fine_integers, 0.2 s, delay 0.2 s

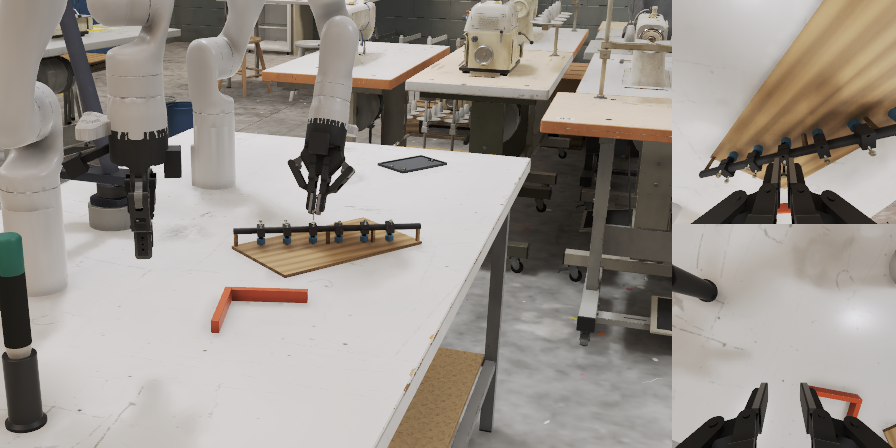R 349 -481 931, 0 -1 -100, -45 89 -1, 34. L 410 33 842, 0 -41 -91, 100 7 -3, 6. Camera 946 -1486 1326, -30 90 -31, 95 32 1
34855,-48136,93126,-7329,30521,-99,3423,40957,3280,84245,19226,20710,-4432,628

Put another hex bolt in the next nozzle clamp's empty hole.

34849,-48143,93129,-7329,30520,-99,3422,40788,3248,83511,19162,20602,-4425,564
